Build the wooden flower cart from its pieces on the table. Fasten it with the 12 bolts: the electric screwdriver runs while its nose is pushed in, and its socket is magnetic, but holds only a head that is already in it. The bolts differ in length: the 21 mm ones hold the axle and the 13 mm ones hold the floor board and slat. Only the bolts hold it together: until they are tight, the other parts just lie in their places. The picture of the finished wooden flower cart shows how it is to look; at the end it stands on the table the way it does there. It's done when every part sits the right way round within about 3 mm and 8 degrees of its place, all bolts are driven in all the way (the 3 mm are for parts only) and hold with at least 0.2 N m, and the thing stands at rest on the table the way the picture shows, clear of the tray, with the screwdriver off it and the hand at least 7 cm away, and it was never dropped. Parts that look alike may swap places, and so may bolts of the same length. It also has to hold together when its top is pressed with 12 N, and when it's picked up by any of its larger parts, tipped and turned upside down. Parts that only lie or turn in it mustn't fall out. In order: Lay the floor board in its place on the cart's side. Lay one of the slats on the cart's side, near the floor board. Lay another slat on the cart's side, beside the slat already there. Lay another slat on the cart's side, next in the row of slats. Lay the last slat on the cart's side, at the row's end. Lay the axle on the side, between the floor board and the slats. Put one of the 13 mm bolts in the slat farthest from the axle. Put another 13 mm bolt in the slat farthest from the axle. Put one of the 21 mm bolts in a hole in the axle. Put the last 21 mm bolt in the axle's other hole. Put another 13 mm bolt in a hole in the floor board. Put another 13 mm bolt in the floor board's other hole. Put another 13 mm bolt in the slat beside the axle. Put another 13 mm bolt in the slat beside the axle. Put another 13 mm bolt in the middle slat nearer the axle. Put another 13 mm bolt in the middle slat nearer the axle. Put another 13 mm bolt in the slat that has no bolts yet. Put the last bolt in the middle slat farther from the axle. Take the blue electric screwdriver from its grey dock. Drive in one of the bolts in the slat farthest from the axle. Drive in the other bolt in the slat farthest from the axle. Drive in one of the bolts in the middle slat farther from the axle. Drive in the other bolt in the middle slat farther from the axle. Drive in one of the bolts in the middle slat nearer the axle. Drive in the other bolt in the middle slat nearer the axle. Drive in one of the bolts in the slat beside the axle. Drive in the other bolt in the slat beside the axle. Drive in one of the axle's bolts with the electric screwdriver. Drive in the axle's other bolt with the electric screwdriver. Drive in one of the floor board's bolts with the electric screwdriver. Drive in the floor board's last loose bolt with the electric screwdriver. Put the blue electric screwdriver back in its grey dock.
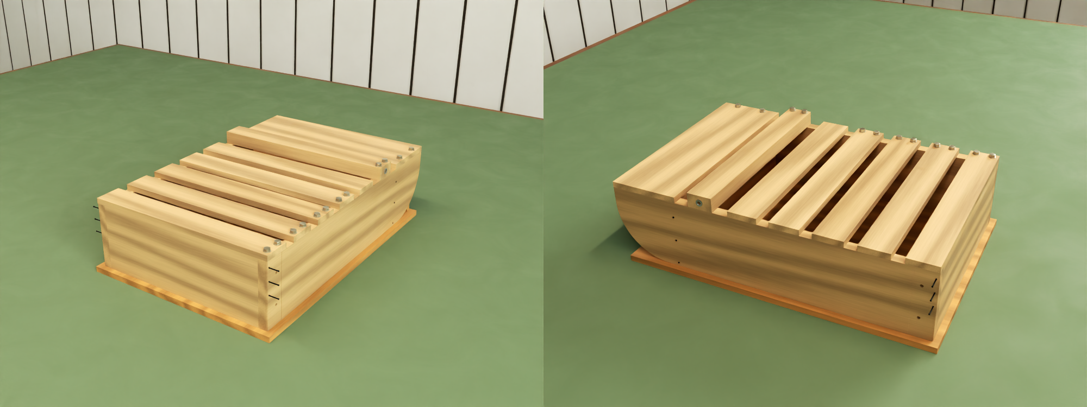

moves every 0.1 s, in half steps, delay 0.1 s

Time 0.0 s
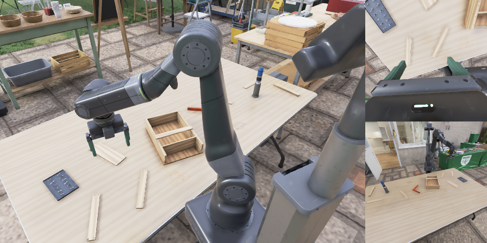C537 R435656413500600500590500544110e508550383

R503498500
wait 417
R500500503
R496498511500498500500
R491496522500496500500
R483498538500492500500
R474502552500488500477
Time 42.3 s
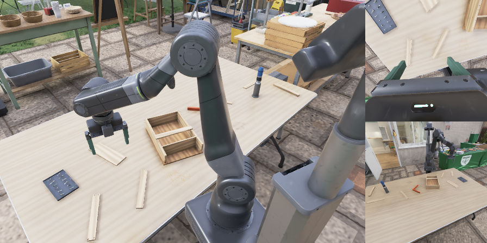C537 R432656418500600500589500546110e505551385

R465510567500484500500
R461518577501482502500
R460526586501482502500
R461534587500482500500
R461540587500482500500
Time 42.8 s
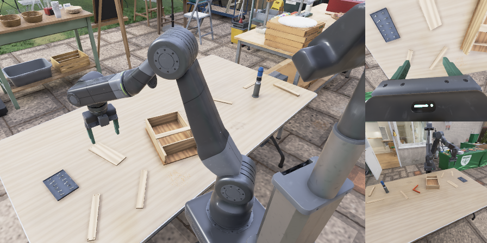C537 R422661436500600500581500559087e494557393

R461548585501480502500
R465558579501480502500
R467564575501480502500
R467568570501482502500
R468570564501482502500
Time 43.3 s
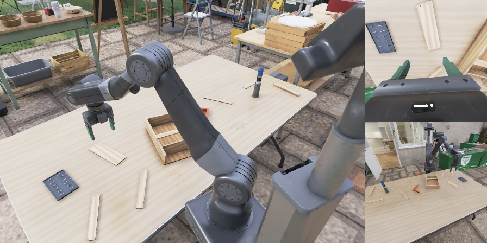C537 R411678459500600499568500574087e475574410

R472572559501482502500
R478574554501482502500
R484568542501482502500
R486560531501484502500
R489548518
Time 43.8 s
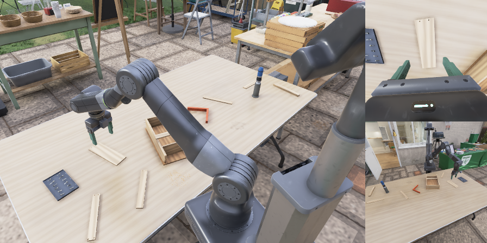C537 R405695471500600499556501583087e466587419

R494538512
R501524504
R503512500
R503502498500500500500
hold
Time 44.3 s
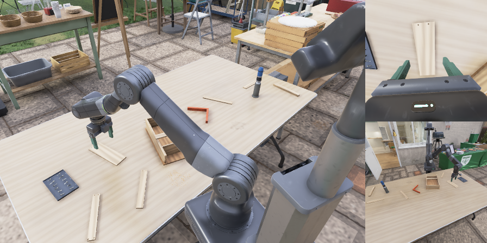C537 R403703474499600500554501584087e462594422

R502498499
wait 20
R502504499500502500500
R503512498
R506526498
R506538498
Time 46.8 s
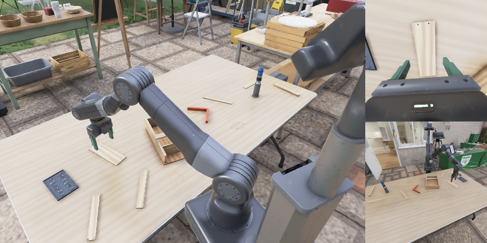C537 R403705473500600500555500584087e461595422

R505546496
R505546496
R505538496
R503530498
R500522497
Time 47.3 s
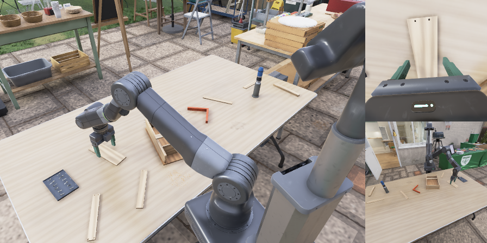C537 R404718473500600500555500584087e458601424

R502516499
R502510499
R503506500
hold
hold
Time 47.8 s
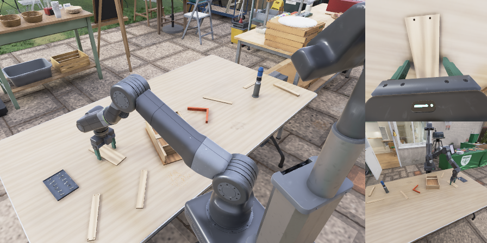C537 R404721473500600500555500584087e457603424

R502498499501500502460
R502498499501500502460
R502498499500500500460
hold
R503498500500500500460
